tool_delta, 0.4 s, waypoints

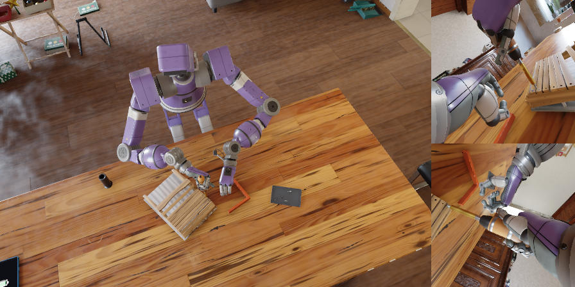R -151 1415 624, 15 36 -92, 98 4 18, 0, tips 66 96 79, 21 31 75, 5 28 62, -11 27 54. L -69 1531 683, -8 89 -45, 16 46 88, 3, tips 17 -34 107, 18 -60 107, 6 -43 74, -10 -40 66. Base. Camera 2397, -6 84 53, 100 7 0

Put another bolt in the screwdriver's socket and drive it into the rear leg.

R502497498500500500500t499500501i500500494m500502497r500503496 L500500500t500500500i499500500m500500499r500500500
